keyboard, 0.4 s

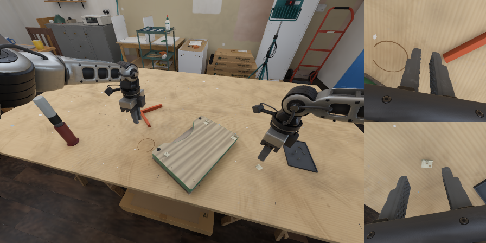R 283 398 286, 0 100 0, 71 0 71, 44. L -196 403 464, -3 100 -4, 24 4 97, 14. Base. Head 4 42. Camera 487, 0 67 74, 100 0 0

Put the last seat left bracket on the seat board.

R> f7 s2
